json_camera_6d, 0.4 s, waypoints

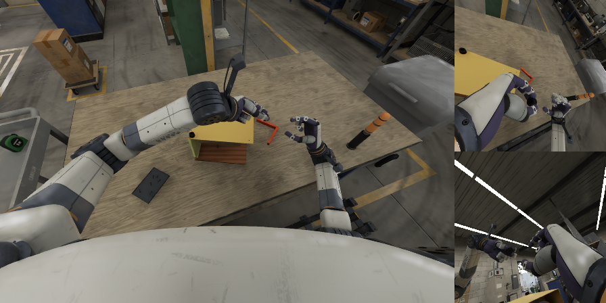R 218 -83 556, -97 -14 -19, 21 -87 -44, 19, tips 15 23 124, 15 71 125, 6 43 74, -10 41 66, -21 39 59. L 112 -111 504, 87 29 40, 19 55 -81, 14, tips 15 -32 124, 23 -59 125, 7 -63 125, -10 -43 56, -22 -41 51. Base. Head 0 58. Camera 718, 0 -53 -85
{"right": {"position": [0.218, -0.083, 0.556], "rotation": [0.104, 0.469, -0.877, 0.209, -0.873, -0.442], "gripper": 0.019, "thumb": [0.015, 0.023, 0.124], "index": [0.015, 0.071, 0.125], "middle": [0.006, 0.043, 0.074], "ring": [-0.010, 0.041, 0.066], "little": [-0.021, 0.039, 0.059]}, "left": {"position": [0.112, -0.111, 0.504], "rotation": [0.460, -0.783, -0.418, 0.194, 0.549, -0.813], "gripper": 0.014, "thumb": [0.015, -0.032, 0.124], "index": [0.023, -0.059, 0.125], "middle": [0.007, -0.063, 0.125], "ring": [-0.010, -0.043, 0.056], "little": [-0.022, -0.041, 0.051]}, "base": [0.000, 0.000, 0.000], "head": [-0.001, 1.011]}

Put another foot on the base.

{"right": {"position": [0.231, -0.075, 0.580], "rotation": [-0.060, 0.442, -0.895, -0.035, -0.897, -0.441], "gripper": 0.019, "thumb": [0.015, 0.023, 0.124], "index": [0.015, 0.070, 0.125], "middle": [0.006, 0.043, 0.073], "ring": [-0.010, 0.041, 0.066], "little": [-0.021, 0.039, 0.059]}, "left": {"position": [0.107, -0.105, 0.520], "rotation": [0.637, -0.639, -0.432, 0.138, 0.645, -0.751], "gripper": 0.000, "thumb": [0.015, -0.040, 0.122], "index": [0.023, -0.056, 0.124], "middle": [0.006, -0.055, 0.122], "ring": [-0.011, -0.043, 0.056], "little": [-0.021, -0.041, 0.051]}, "base": [0.000, 0.000, 0.000], "head": [-0.002, 1.011]}
